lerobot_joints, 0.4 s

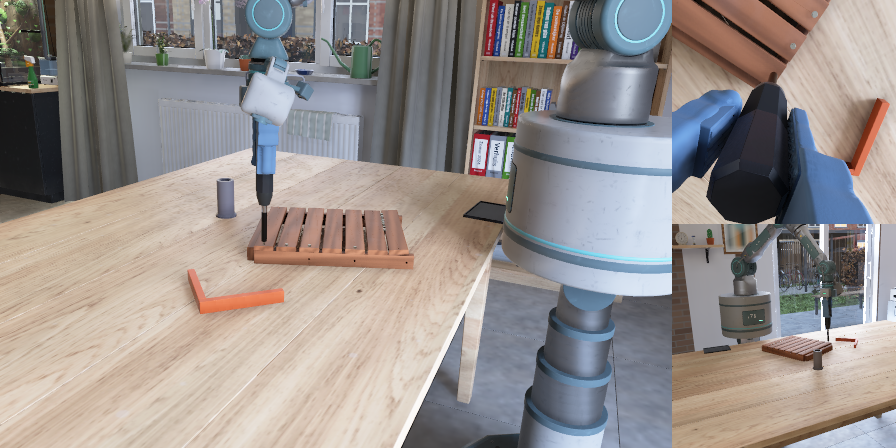R joints -29 46 94 1 37 -13, 555 289 186, 2 3 -100, -65 76 1, 29. Torso joints 285. Base. Camera 65 1122 405, 37 -87 -32, -92 -40 3
{"j1.pos": -28.5, "j2.pos": 46.5, "j3.pos": 94.3, "j4.pos": 0.8, "j5.pos": 37.5, "j6.pos": -12.9, "grip.pos": 32, "t1.pos": 284.8, "forward.pos": 0.0, "left.pos": 0.0, "turn_left.pos": 0.0}

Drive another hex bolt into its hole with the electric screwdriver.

{"j1.pos": -28.7, "j2.pos": 47.2, "j3.pos": 94.2, "j4.pos": 0.2, "j5.pos": 36.8, "j6.pos": -12.2, "grip.pos": 0, "t1.pos": 284.8, "forward.pos": 0.0, "left.pos": -0.1, "turn_left.pos": 0.0}
